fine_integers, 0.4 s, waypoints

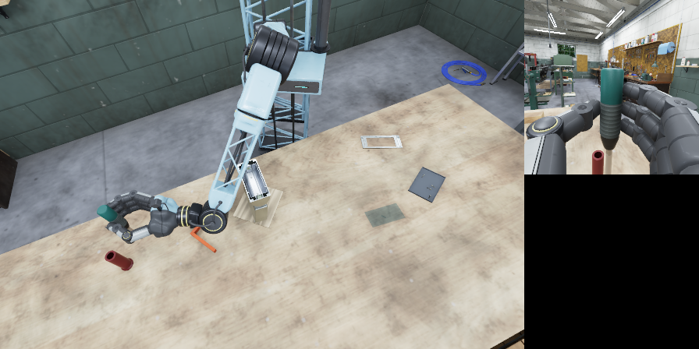R 909 -286 337, 25 -96 13, -97 -26 0, 25, tips 0 -26 175, 30 22 178, 0 23 177, -30 23 178. Base. Camera 1110 251 970, -53 -20 -82, -21 97 -10
90879,-28560,33735,12869,-9940,14677,2545,0,-2601,17533,3034,2244,17762,0,2274,17737,-3034,2268,17759,0,0,0

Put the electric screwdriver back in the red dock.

97369,-41048,29608,13097,-9757,14934,1003,0,-488,16712,3034,1004,17287,0,1021,17339,-3034,1011,17298,0,-2,-1
